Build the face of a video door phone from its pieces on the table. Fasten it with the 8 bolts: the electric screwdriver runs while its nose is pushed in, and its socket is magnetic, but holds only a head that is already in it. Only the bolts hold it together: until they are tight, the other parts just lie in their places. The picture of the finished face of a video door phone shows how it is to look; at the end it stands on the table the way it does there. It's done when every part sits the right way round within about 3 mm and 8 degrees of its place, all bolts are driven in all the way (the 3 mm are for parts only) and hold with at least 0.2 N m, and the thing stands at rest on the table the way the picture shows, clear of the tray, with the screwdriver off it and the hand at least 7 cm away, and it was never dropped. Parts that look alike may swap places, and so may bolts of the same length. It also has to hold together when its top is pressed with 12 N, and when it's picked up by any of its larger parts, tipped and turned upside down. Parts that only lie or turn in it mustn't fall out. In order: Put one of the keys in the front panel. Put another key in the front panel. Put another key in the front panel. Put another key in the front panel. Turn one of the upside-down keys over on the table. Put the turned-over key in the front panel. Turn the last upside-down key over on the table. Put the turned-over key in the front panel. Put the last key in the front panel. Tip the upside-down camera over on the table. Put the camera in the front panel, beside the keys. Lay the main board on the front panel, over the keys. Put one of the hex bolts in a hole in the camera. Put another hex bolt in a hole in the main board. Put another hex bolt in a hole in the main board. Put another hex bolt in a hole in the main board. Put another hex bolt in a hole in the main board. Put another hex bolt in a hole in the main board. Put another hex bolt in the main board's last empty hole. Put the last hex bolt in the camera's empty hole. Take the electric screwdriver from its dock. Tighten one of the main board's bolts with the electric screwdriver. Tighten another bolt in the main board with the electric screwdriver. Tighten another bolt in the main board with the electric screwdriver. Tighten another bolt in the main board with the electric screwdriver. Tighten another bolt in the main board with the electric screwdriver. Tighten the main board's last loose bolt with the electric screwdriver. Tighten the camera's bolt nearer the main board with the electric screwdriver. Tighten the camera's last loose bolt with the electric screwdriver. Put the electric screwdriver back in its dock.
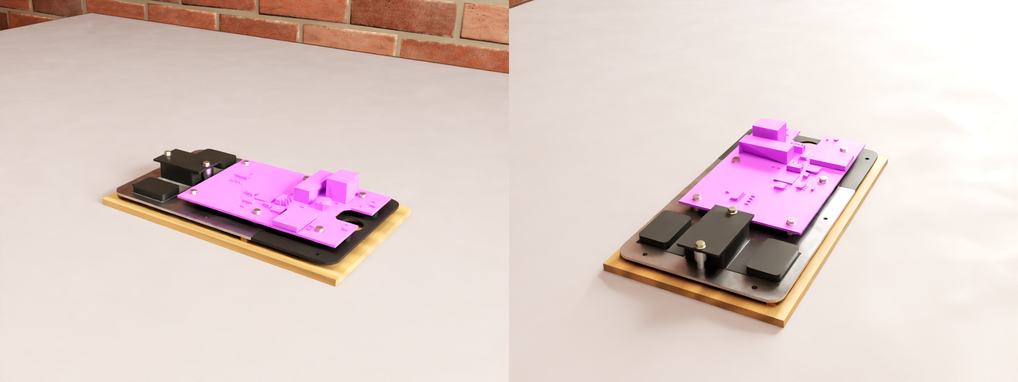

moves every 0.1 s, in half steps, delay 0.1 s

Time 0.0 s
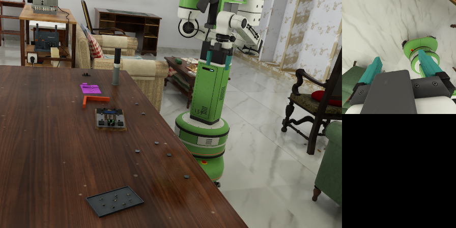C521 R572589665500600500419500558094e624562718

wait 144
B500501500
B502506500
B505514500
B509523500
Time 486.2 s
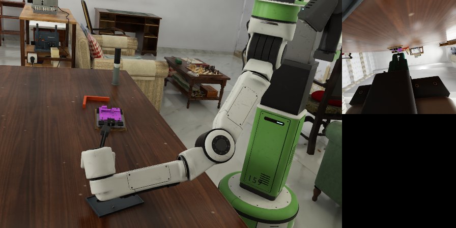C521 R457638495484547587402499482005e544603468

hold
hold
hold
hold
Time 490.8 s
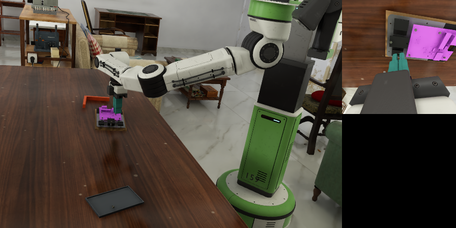C521 R459639601502600501454500589005e495575527

R504512589491532525500
R503514576494526522500
R501512554496518517500
R501508534498512512500e504490531
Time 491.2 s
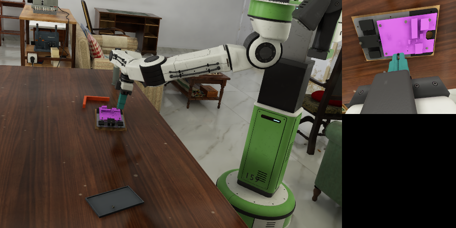C521 R459641618485599496473500596005e496572545

R501504517500508506500
hold
R502502499500500500500
hold
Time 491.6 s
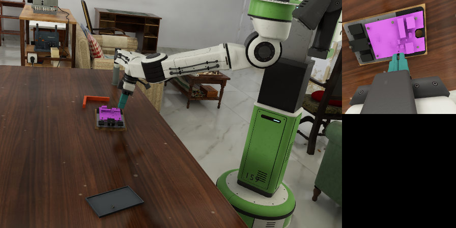C521 R459643624477597496482499598005e496570549

hold
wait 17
R500502500
R500508500
R500516500
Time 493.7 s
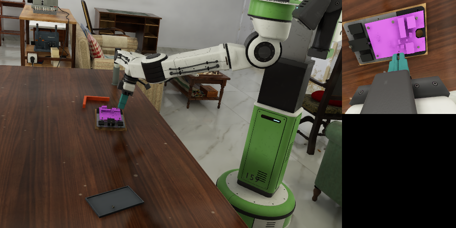C521 R459643624478597496481500598005e496571549

R502520499
R502520499
R500518500
R498512501
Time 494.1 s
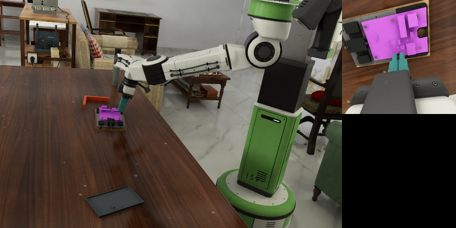C521 R459647624478597496481500598005e497573549

R500508500
R500506500
R500506500
R500504500
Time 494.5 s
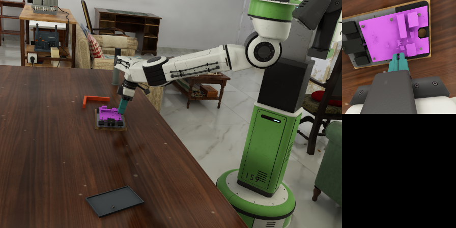C521 R459649624478597496481500598005e498574550

R502502499
hold
hold
hold
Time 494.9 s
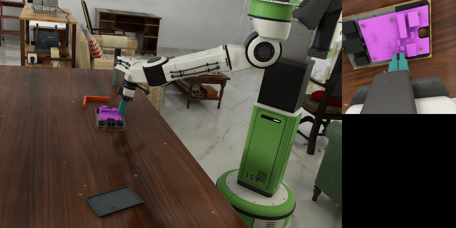C521 R459650624477597496481500598005e498574550

hold
hold
hold
hold
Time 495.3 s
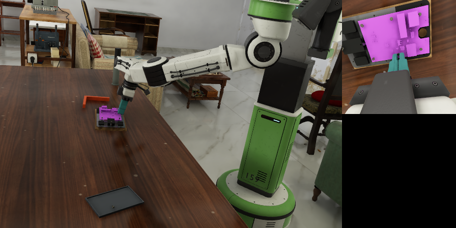C521 R459650624478597496481500598005e498574550

hold
hold
hold
hold
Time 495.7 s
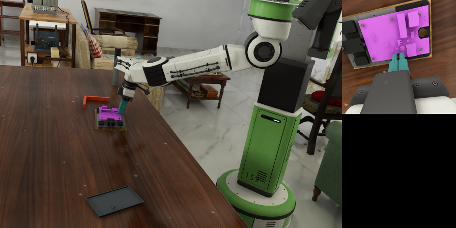C521 R459650624478597496481500598005e498574550

hold
hold
hold
hold
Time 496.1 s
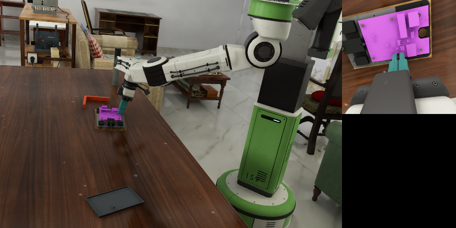C521 R459650624478597496481500598005e498574550

hold
hold
hold
hold
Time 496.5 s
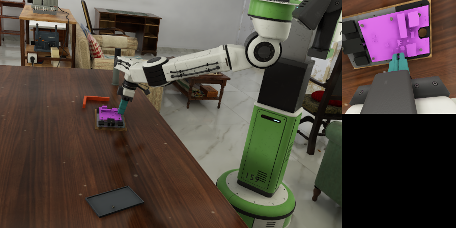C521 R459650624478597496481500598005e498574550

hold
hold
hold
hold
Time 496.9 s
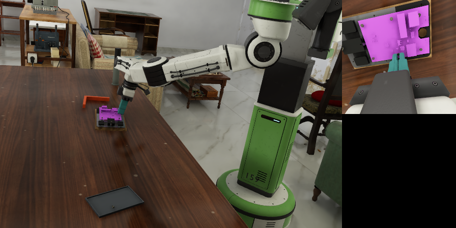C521 R459650624478597496481500598005e498574550

hold
hold
hold
hold
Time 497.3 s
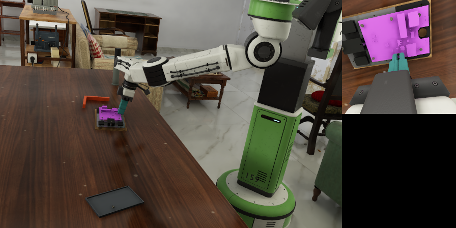C521 R459650624478597496481500598005e498574550

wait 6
R500500500500500500514
R500500500500500500505
hold
hold
hold
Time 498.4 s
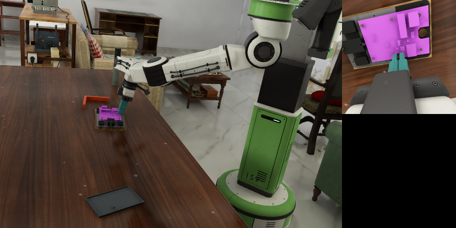C521 R459650624478597496481500598005e498574550

hold
R500498500
R500496500
R502490499
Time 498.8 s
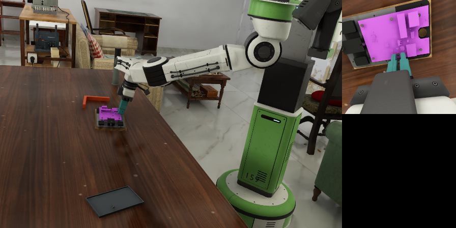C521 R459650624478597496481500598010e498574550

R504482498
R504474490499496498500
R505466474499490498500
R506464452500484496522
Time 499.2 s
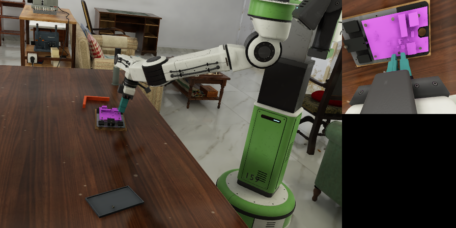C521 R460647623478597496480500598010e497573548

R507468428501478493500e485496426
R508478410503472492500
R510486398504468490500
R511490391504466490500e507516397
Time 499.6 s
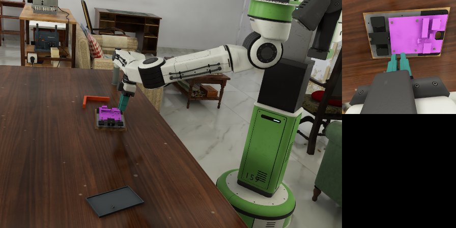C521 R461640609482598494466499594011e494573534

R511494390504466490500
R511500391506466489500
R510502392508464488500e529522402
R510500394508466488500
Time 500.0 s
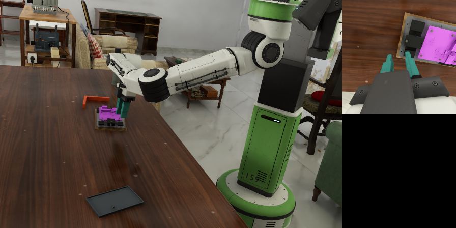C521 R464639586491599495443499582032e498577512

R512498393508466488500
R511500391511466489500
R510502392511466489500e558520409
R508502395512466488500
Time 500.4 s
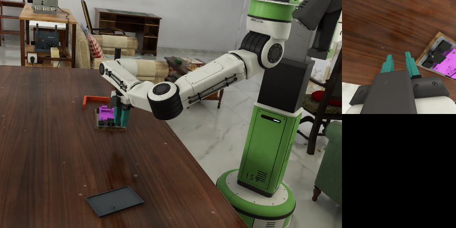C521 R467639563499600502424499565032e508582491

R508500395513468490500
R508498393515468489500
R508498395518468491500e576518434
R509500397518468492500
